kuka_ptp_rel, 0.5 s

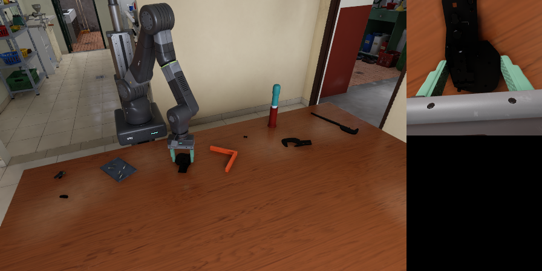R joints -29 45 105 0 30 54, 448 139 16, -1 0 -100, -42 -91 1, 73. Torso joints 420. Base. Camera 1302 -40 703, -80 26 -55, 34 94 -4

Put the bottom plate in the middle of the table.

PTP_REL {A1 0.03, A2 -2.33, A3 -0.64, A4 -0.04, A5 3.06, A6 -2.25}
GRIP(63.2)
